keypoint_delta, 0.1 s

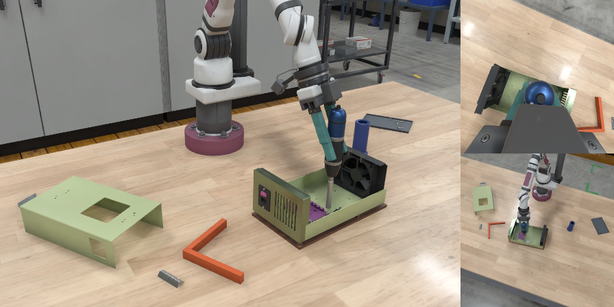R 207 410 850, 32 91 -27, -65 1 -76, 34. Camera 583, 0 44 90, 100 0 0

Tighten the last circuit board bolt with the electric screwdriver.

R500507501478500475521499525
